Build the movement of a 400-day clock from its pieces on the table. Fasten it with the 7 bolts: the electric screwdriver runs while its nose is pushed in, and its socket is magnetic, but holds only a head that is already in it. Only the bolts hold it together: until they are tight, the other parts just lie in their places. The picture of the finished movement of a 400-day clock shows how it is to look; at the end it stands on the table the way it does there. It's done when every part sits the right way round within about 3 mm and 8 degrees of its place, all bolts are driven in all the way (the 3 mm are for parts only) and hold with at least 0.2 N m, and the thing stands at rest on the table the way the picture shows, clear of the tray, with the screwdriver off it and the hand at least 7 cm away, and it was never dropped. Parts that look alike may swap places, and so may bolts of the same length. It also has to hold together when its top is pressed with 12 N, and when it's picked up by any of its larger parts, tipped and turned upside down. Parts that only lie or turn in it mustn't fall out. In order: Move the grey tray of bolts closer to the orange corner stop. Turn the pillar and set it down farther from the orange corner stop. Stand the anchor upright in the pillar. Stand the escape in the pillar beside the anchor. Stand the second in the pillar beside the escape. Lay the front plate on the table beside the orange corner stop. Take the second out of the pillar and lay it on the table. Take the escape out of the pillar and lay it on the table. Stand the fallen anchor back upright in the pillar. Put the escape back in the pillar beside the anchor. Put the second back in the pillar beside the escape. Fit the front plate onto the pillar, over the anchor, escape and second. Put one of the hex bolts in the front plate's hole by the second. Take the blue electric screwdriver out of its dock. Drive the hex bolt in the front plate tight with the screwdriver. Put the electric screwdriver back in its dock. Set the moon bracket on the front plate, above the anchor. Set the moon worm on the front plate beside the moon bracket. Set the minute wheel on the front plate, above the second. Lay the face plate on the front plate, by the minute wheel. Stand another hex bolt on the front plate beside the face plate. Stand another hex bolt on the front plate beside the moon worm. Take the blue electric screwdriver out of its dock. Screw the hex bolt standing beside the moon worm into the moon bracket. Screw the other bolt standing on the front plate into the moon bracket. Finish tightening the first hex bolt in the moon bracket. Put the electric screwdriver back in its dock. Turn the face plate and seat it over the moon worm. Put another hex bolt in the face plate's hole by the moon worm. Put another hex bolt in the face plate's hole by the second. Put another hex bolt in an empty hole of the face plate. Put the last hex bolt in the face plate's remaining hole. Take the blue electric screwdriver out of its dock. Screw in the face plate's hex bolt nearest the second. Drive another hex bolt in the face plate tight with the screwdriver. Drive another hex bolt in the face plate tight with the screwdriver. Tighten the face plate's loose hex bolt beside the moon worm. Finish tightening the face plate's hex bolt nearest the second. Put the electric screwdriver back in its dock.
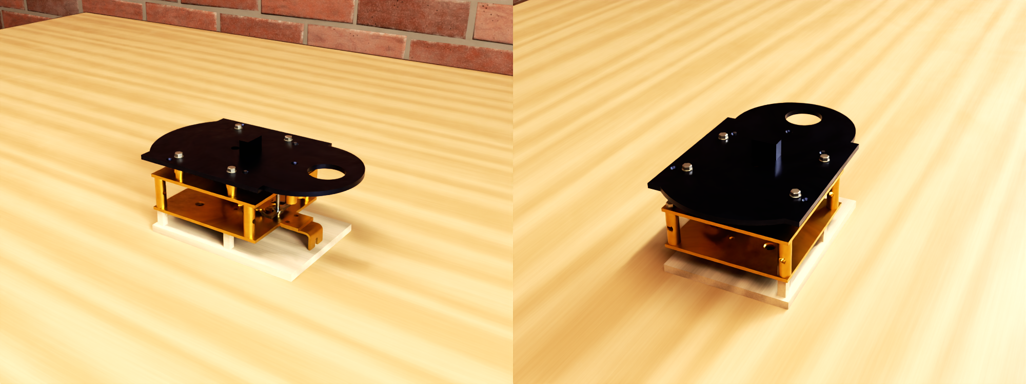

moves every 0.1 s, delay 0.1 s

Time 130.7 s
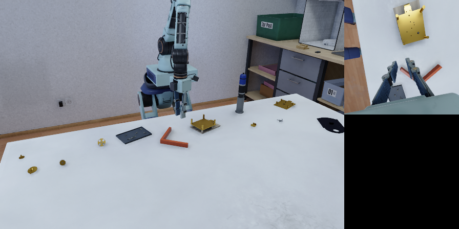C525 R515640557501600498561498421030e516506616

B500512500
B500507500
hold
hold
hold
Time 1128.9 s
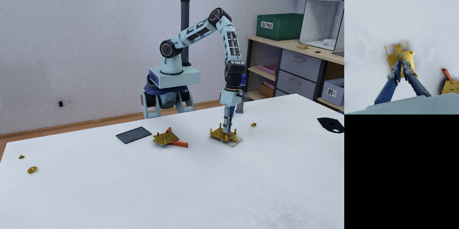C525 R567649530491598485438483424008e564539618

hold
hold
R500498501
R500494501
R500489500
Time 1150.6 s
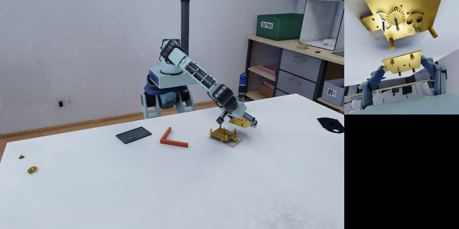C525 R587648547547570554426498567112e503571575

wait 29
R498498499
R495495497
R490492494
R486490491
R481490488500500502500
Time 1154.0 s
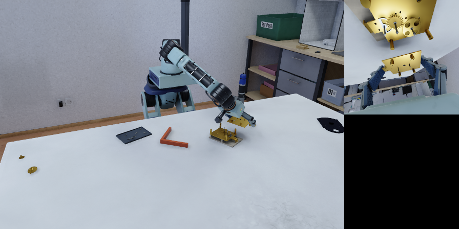C525 R585647545547570554426498567112e502570575

R478491486499499504500
R475494484498499506500
R474499484497499507500
R474502485497500508500
R476503486498500509500
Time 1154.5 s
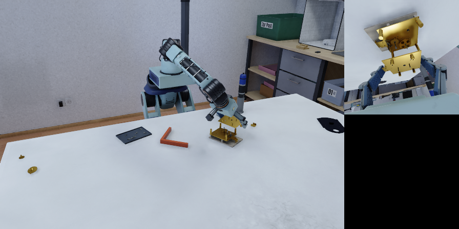C525 R571643537540575552426494567112e502569576

R479505487498499508500
R485508491498499505500
R491508495498500503500
R496507497499500502500
R499505499
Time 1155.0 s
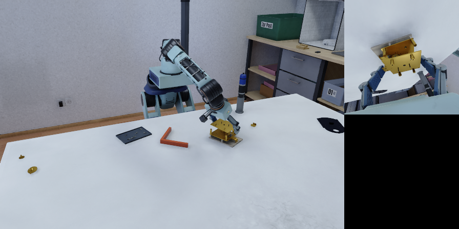C525 R563646532532581549426489567112e504570575

R500504500
R499501499
hold
R500500500
hold
hold
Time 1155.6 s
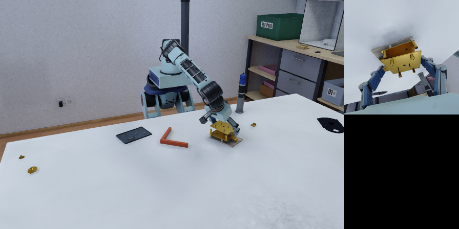C525 R563648531531581549426488566112e505571575

hold
R500500500
R500501500
R500501500
R500501500
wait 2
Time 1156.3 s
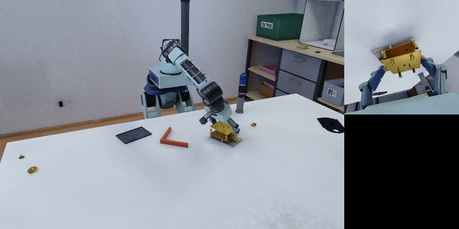C525 R563649531531581549426488566112e505572575

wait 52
R500501500
R500502500
hold
hold
hold
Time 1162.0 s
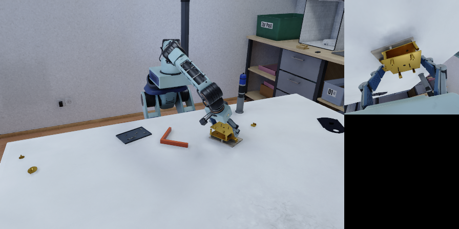C525 R563650531531581549426488566112e505572575

hold
hold
hold
hold
hold
hold
hold
hold
hold
hold
hold
hold
hold
hold
hold
hold
hold
hold
hold
hold
hold
hold
hold
hold
hold
hold
hold
hold
hold
hold
hold
hold
hold
hold
hold
hold
R500500500
R500501500
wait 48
R500500501
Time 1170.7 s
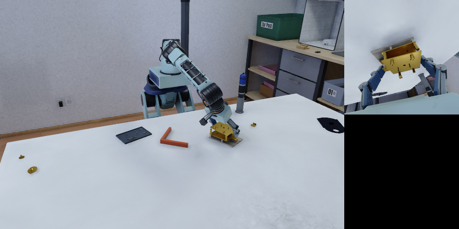C525 R563650531531581549426488566112e505572575

hold
R501500501
R501500501
hold
R501501501
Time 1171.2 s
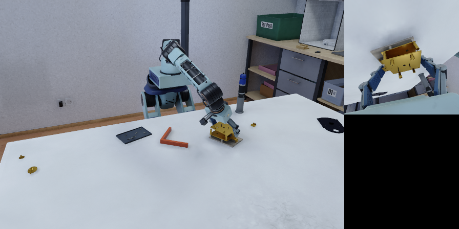C525 R563650532531581549426488567112e505572575

R501500501
R501500502500500500500
hold
hold
hold
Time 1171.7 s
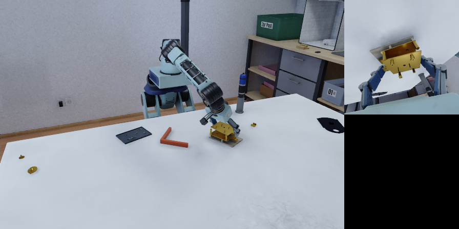C525 R563650532532581549426489567112e505571575

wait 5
Re502496501
hold
R500500500500500500500
hold
hold
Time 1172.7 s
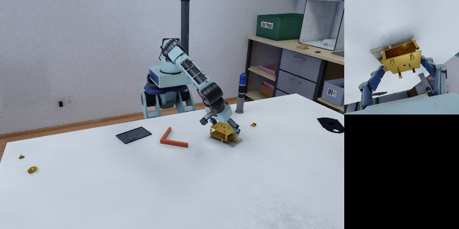C525 R563650532532581549426489567112e505570575

hold
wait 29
R500500500499499501500
hold
hold
hold
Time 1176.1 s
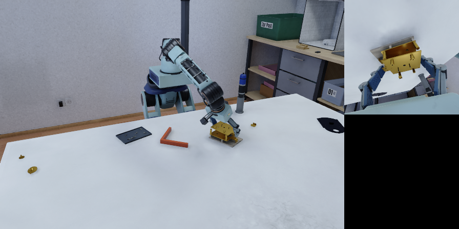C525 R563650532531582548426489566112e505570575

hold
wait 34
R501500500
R501500501500502501500
R501500501500503501500
hold
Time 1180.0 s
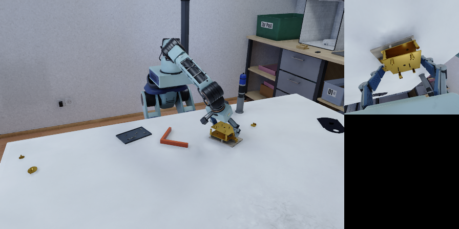C525 R564650532531582548427489568112e505569575

hold
hold
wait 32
R499500500500500499500
hold
hold
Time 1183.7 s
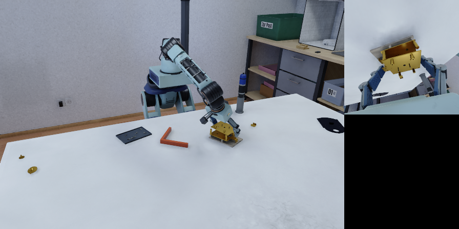C525 R564650532532582547427489568112e504568576

hold
hold
hold
hold
hold
hold
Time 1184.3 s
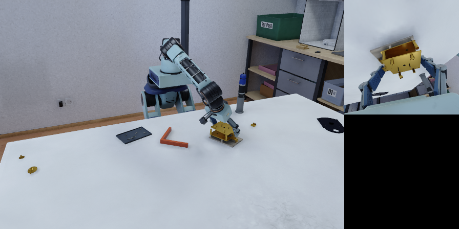C525 R563650532532582547428489568112e503568575

hold
hold
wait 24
R500501500499500499500
R500501500497500497500
R500501500498500497500
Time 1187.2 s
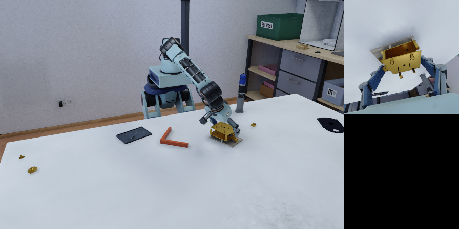C525 R564651532534582546427491568112e503568576

hold
hold
hold
hold
hold
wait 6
